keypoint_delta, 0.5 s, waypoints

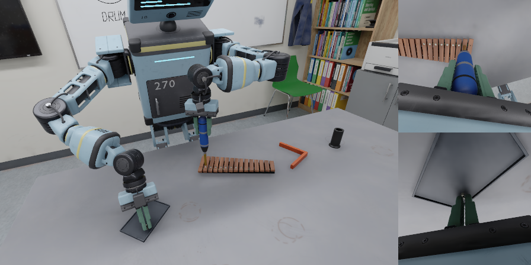R -203 565 435, 17 91 -39, 92 0 40, 5. L -9 383 692, 0 100 1, -96 0 28, 34. Base. Camera 585, -3 49 87, 100 7 0

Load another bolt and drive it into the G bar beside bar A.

R510492472471521560479521563 L500499500513500496487500504 B500500500
